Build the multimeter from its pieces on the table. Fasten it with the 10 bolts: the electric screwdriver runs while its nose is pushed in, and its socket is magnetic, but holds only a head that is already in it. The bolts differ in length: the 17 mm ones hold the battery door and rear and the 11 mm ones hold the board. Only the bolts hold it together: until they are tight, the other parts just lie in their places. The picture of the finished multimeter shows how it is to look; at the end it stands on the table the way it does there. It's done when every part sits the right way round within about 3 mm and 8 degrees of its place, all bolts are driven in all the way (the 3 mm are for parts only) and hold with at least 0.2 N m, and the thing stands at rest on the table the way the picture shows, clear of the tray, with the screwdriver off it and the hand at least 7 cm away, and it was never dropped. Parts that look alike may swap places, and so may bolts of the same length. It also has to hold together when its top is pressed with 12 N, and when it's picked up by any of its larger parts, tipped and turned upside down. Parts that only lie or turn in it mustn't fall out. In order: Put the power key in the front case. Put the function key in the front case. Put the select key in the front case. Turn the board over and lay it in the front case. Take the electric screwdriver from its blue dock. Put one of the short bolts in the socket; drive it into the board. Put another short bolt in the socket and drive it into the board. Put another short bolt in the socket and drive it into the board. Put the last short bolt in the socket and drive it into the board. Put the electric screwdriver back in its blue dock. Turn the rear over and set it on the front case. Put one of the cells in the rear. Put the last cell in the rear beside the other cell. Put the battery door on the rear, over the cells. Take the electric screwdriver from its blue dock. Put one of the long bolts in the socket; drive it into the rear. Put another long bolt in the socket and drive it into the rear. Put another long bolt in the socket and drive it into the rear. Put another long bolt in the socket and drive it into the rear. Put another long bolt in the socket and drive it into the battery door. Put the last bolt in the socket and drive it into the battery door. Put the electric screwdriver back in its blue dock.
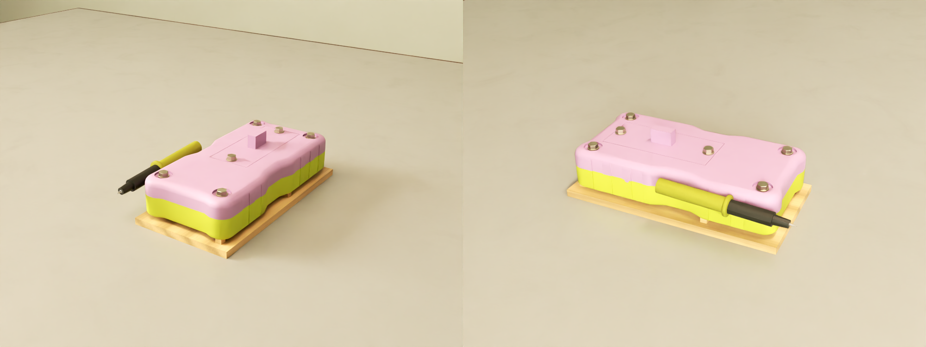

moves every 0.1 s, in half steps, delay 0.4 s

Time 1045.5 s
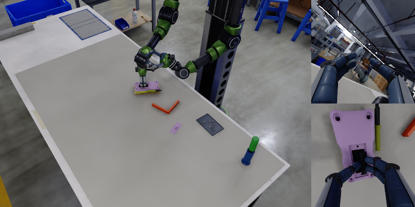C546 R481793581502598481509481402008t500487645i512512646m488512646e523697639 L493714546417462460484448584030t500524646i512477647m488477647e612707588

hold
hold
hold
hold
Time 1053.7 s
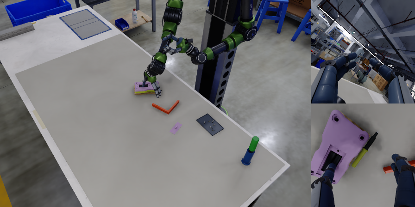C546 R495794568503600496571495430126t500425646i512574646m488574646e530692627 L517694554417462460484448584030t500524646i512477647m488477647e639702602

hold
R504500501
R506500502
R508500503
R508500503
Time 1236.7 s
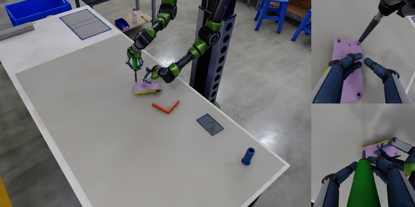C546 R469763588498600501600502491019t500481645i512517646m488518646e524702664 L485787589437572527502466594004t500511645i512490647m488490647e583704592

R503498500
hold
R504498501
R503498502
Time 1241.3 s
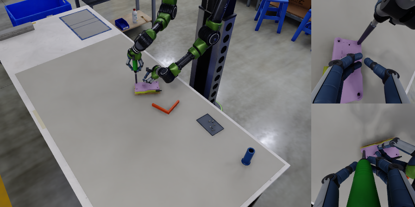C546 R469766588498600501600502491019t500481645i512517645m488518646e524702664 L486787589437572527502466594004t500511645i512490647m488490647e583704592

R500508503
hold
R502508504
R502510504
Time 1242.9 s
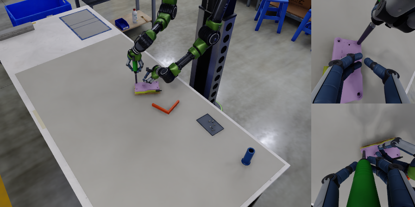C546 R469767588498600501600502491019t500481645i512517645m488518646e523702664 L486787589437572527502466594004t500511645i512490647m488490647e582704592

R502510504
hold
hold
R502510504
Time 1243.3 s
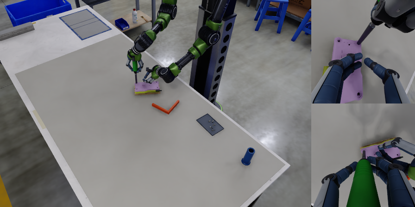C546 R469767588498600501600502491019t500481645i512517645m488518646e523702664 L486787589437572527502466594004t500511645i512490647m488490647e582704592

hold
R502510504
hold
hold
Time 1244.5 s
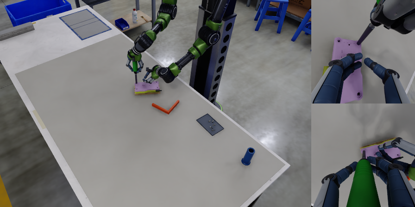C546 R469767588498600501600502491019t500481645i512517645m488518646e523702664 L486787589437572527502466594004t500511645i512490647m488490647e582704592

R502510504
hold
hold
R502510504
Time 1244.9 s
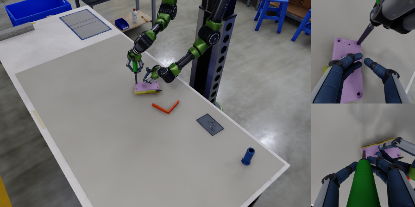C546 R469768588498600501600502491019t500481645i512517645m488518646e523702664 L486787589437572527502466594004t500511645i512490647m488490647e582704592

hold
hold
R502510504
hold
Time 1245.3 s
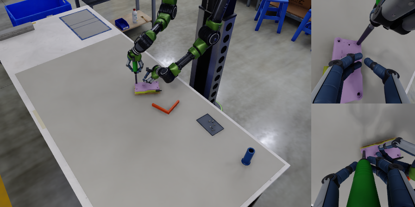C546 R469768588498600501600502491019t500481645i512517645m488518646e523702664 L486787589437572527502466594004t500511645i512490647m488490647e582704592

R502510504
hold
R502512504
hold
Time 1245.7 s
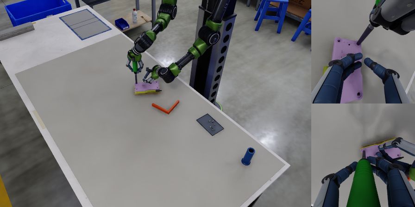C546 R469768588498600501600502491019t500481645i512517645m488518646e523702664 L486787589437572527502466594004t500511645i512490647m488490647e582704592

hold
hold
hold
hold
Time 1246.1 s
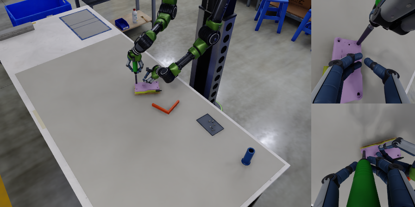C546 R469768588498600501600502491019t500481645i512517645m488518646e523702664 L486787589437572527502466594004t500511645i512490647m488490647e582704592

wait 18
R502510504t500524489i500483493m500480492
R502506504t500519492i500486495m500483494
R502504504t500516494i500488496m500486495
Rt500514495i500490497m500487496
Rt500513496i500491497m500488496
Rt500512496i500492497m500489496
Rt500511496
Ri500493498m500490497
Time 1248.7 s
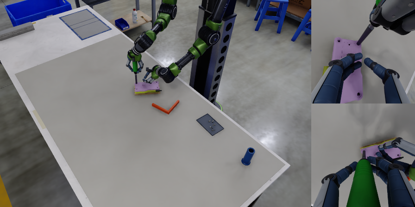C546 R469768588498600501600502491020t500481645i512518646m488519646e523702664 L485787589437572527502466594004t500511645i512490647m488490647e582704592

Rt500510497
hold
Ri500493498 L502504501
Rm500491497 L502508501
Ri500494498 L503512500
L504512498
L503512500
L503510500
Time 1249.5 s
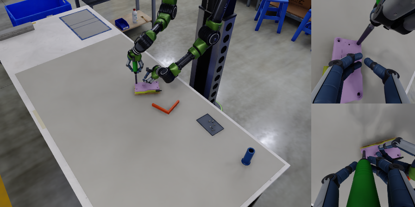C546 R469768588498600501600502491021t500480645i512518646m488519646e523702664 L486788589437572527502466594004t500511645i512490647m488490647e582704592

L502508501
hold
L502504501
L502504501
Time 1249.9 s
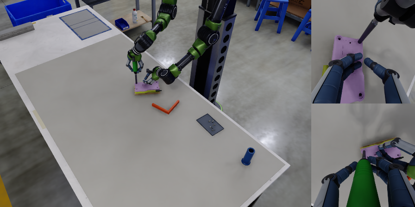C546 R469768588498600501600502491021t500480645i512518646m488519646e523702664 L486790588437572527502466594004t500511645i512490647m488490647e581703591

L502506501
L502506501
Rt500511496m500491498 L500506500
Rt500510496 L500506500
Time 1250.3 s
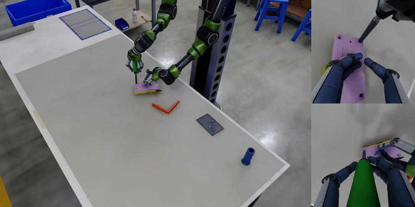C546 R469768588498600501600502491021t500480645i512518646m488519646e523702664 L486791588437572528502466594004t500511645i512490647m488490647e580703590

R502498501m500492498 L502498501
Ri500494499 Lm500497501
Lm500496502
hold
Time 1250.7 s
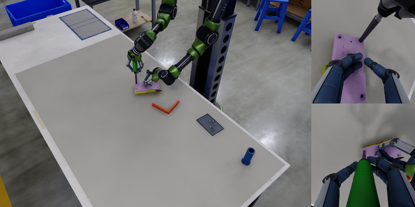C546 R469768588498600501600502491018t500483645i512517646m488518646e523702664 L486791588436572527502466594003t500511645i512490647m488492645e579703590

Ri500494498 Lm500497501
Lm500497501
hold
R500502503 Lm500496501
R500498503t500509497 L500504503
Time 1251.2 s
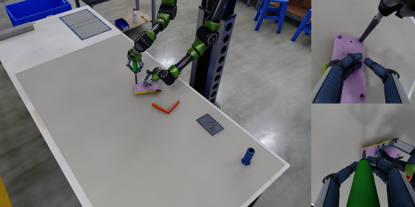C546 R469767588498600501600502491018t500483645i512517646m488518646e523702664 L486791588437572527502466594003t500511645i512490647m488491646e580703590

R500494503
R502490501 L500504503
R500486500 Lm500496502
R500482500 Lm500495503
R500478500t500509496i500493498m500491497
R500480503t500509497 Lm500494503
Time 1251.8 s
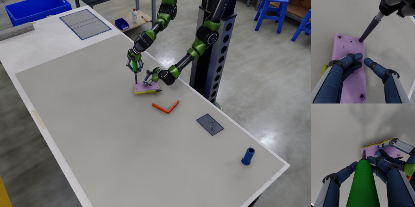C546 R469767588498600501600502491018t500482645i512517646m488518646e524702664 L486791588437572527502466594003t500511645i512490647m488491646e579703590

R500478503i500494498 L500500503
R500476503 L500494503m500494503
R502474501 L500486503m500493503
R503480502 L500476503
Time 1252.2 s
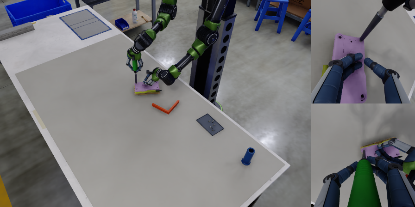C546 R469764588498600501600502491016t500484645i512516646m488517646e524702664 L486791588437572527502466594003t500511645i512490647m488492646e579703590

R503486502 L502474501
R503492502 L503480502m500503499
Lm500504498
Lm500504498
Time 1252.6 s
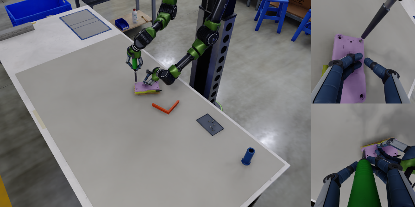C546 R468761588498600501600502491016t500484645i512516646m488517646e524702664 L486790588437572527502466594005t500511645i512490647m488487648e581703591

hold
hold
Lm500501500
hold
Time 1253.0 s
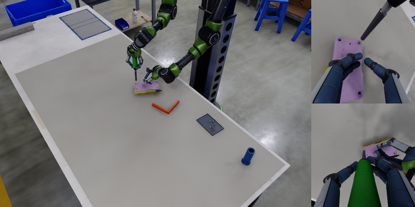C546 R469760588498600501600502491016t500484645i512516646m488517646e524702665 L486787588437572527502466594004t500511645i512490647m488489647e583704592

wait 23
Rm500491497
hold
hold
hold
hold
hold
hold
hold
hold
hold
hold
hold
hold
hold
hold
hold
hold
hold
L503496500499500502500
L508488496495500503500t500501500i500499500m500499500
R507494498498500499500 L524484483482502506500t500502500i500498500m500498500
R516488490497500498500 L546484465467506513500
R538484474495498493500 L566490448451510517500
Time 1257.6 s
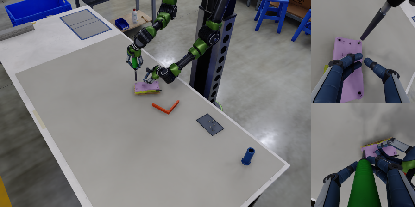C546 R469760588498600501600502491016t500484645i512516646m488517646e524702665 L486787588437572527502466594004t500511645i512490647m488490647e583704592

R563480455494496488500 L582496435440512522500
R582478440492496484500 L591502429433514521500
R590474431492496481500 L594504429431514517500
R593470423490496480500 L595506427430516511500
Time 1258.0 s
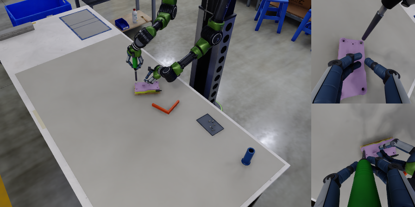C546 R470759587499600500600501491016t500484645i512516646m488517646e524702664 L491785584434572520505478597007t500513645i512489647m488488647e592706597

R595470417489494479500 L598510424432518505500
R595472417488494480500 L599510420434520499500
R596474423489494479500 L597508418435520495500
R596476426489496479500 L593506420437522489500
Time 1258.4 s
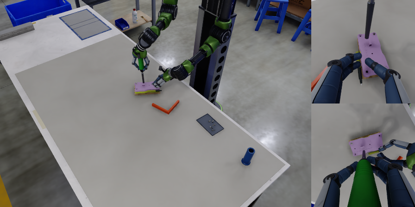C546 R484756577508600496599491493016t500484645i512516646m488517646e525700658 L506785571426567499514518597008t500513645i512488647m488488647e606707606

R595476427489496479500 L592508422440524486500
R594478426489496481500 L592508425444526481500
R590478428489496481500 L593508423444528477500
R577482438491496483500m500491497 L593508423448530472500
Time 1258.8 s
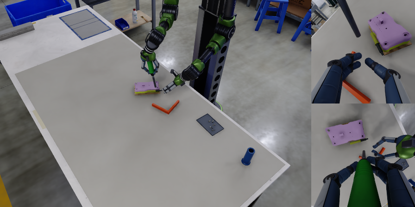C546 R501751562521597490598479498016t500484645i512516646m488517646e527697650 L523787557424563483525553581008t500513645i512488647m488488647e611706613

R557484453493496487500 L589508419452532467500
R534488473 L589506419457536464500
R517492488 L587504421460538461500
R504494498498500499500 L592504422465540457500
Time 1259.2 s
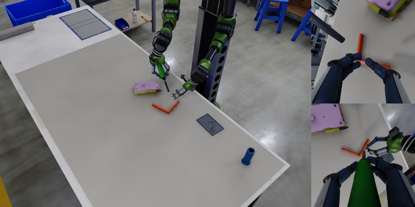C546 R517748548532594485595468502016t500484645i512516646m488517646e529693642 L539788543427563474543572554008t500513645i512488647m488488647e611706617

R500496503 L596504420467542454500
R499496504498500499500 L598504417473546451500
L597504416478548447500
R500498503 L592502415485548445500
